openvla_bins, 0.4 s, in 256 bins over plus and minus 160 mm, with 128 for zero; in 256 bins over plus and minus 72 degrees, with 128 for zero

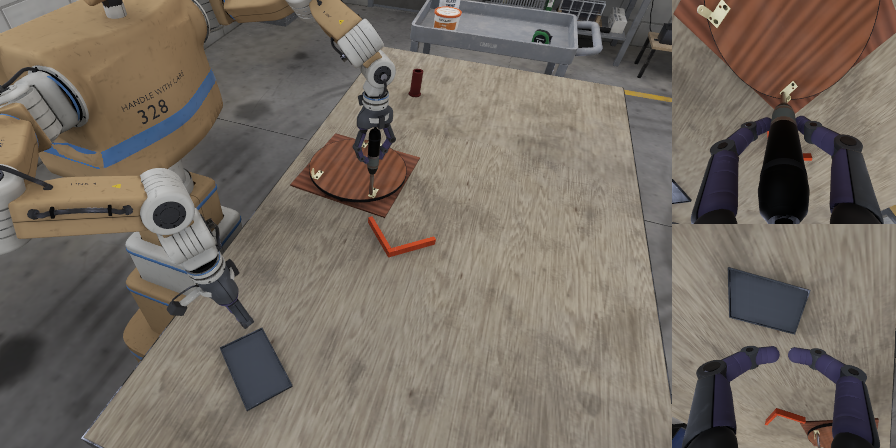R -184 173 812, 17 66 73, -66 -47 58, 9, tips 0 -13 130, 0 12 130. L 97 -174 1109, 3 71 70, 92 -30 27, 23, tips 0 20 146, 0 -20 146. Base. Camera 824, 1 -70 -71

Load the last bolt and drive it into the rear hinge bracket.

128 128 128 128 128 128 18 128 128 128 128 128 128 128 130 131 128 128 128 17 128 128 128 128 128 128 128 128 128
